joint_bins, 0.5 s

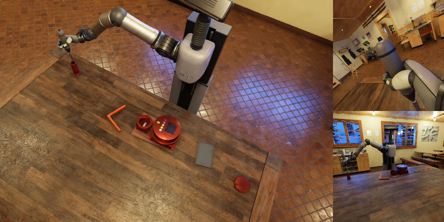R joints 153 54 -73 82 128 -60 -55, 308 -717 256, 98 0 -20, 0 -100 -4, 0, tips 14 42 100, 17 49 105, 3 47 104, -10 46 103. Torso joints 752. Base. Camera 906 182 1168, -50 -16 -85, -46 88 10

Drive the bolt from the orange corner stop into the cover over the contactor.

128 118 123 142 117 110 126 0 127 128 129 128 128 128 128 128 128 128 128 128 129 128 128 128
